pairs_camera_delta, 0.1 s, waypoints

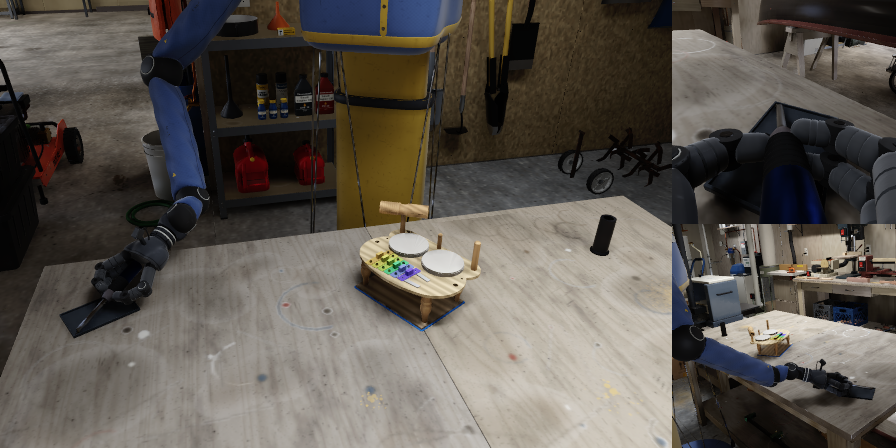R -518 166 1239, -48 69 -55, -87 -26 42, 12, tips 0 -20 157, 15 15 159, -15 15 159. Base. Camera 793, 0 -87 -50

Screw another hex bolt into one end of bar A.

position x=-3 y=+3 z=-4 rotation rx=+0.1 ry=+0.1 rz=-0.4 grip=-11 thumb thumb_x=+0 thumb_y=+15 thumb_z=-7 index index_x=+0 index_y=-13 index_z=-6 middle middle_x=+0 middle_y=-15 middle_z=-9 | base forward=+0 left=+0 turn_left=+0.0
